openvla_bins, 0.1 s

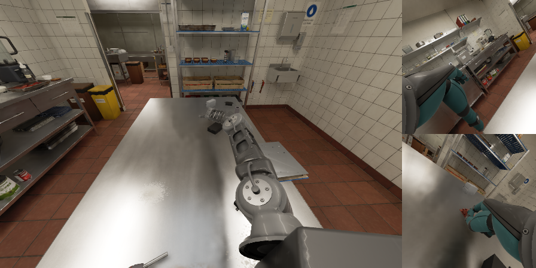R 86 -106 1118, 6 58 81, 19 -81 56, 0, tips 33 78 94, 28 106 124, 5 40 64, -10 37 59. L -429 507 15, -45 57 69, 77 63 -1, 96, tips 15 12 123, 22 -106 124, 4 -106 125, -12 -107 122. Base. Head -85 37. Camera 1341, 0 -80 -60

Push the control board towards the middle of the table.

128 128 128 128 128 128 0 128 128 128 128 128 128 128 128 128 128 128 128 128 128 128 128 128 128 254 128 128 128 128 128 128 128 128 128 128 128 128 128 128 128 128 128
